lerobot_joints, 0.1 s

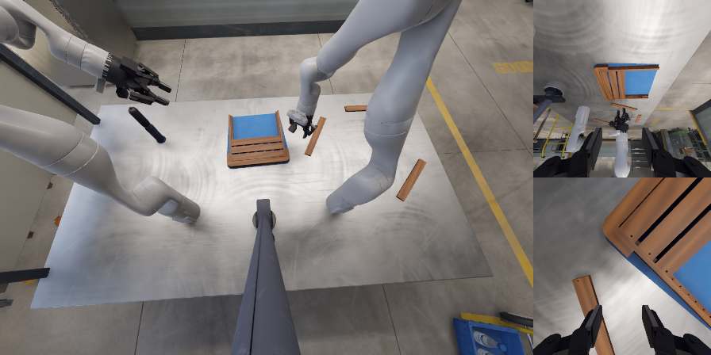R joints 29 27 9 118 -7 37 122, 394 -192 93, -3 -1 -100, 69 73 -3, 52. L joints -45 17 -17 99 -34 89 -55, 400 319 341, 0 -71 -70, 100 0 0, 53. Camera -104 -3 800, 36 -2 -93, -6 -100 0
{"right_j1.pos": 28.9, "right_j2.pos": 27.2, "right_j3.pos": 9.3, "right_j4.pos": 118.3, "right_j5.pos": -7.4, "right_j6.pos": 36.9, "right_j7.pos": 122.3, "right_grip.pos": 61, "left_j1.pos": -44.8, "left_j2.pos": 16.6, "left_j3.pos": -17.0, "left_j4.pos": 99.1, "left_j5.pos": -34.2, "left_j6.pos": 89.1, "left_j7.pos": -54.6, "left_grip.pos": 61}

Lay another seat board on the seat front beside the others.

{"right_j1.pos": 15.7, "right_j2.pos": 26.6, "right_j3.pos": 1.0, "right_j4.pos": 122.3, "right_j5.pos": -0.9, "right_j6.pos": 32.0, "right_j7.pos": 131.1, "right_grip.pos": 61, "left_j1.pos": -44.8, "left_j2.pos": 16.6, "left_j3.pos": -17.0, "left_j4.pos": 99.0, "left_j5.pos": -34.2, "left_j6.pos": 89.1, "left_j7.pos": -54.6, "left_grip.pos": 61}
